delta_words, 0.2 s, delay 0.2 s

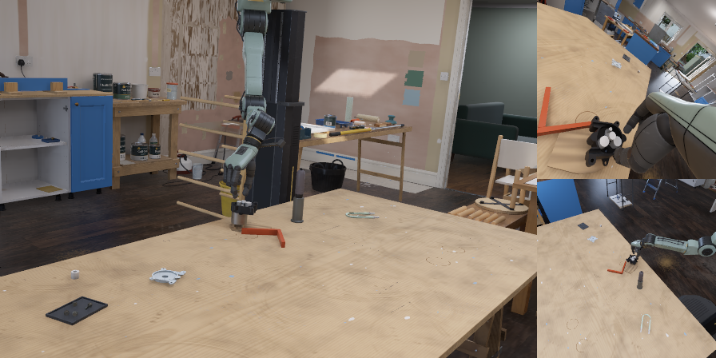R -64 492 1946, 0 100 -1, -63 0 -78, 17, tips 19 31 148, 20 81 150, 8 52 89, -13 48 79. Base. Camera 615, 1 22 98, 100 -7 0

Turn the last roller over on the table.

R right 10 up 5 away 72 tipaway 1 ccw 12 tipright 2 open 1t500499500i500501500m500500500r500500500 B500500500
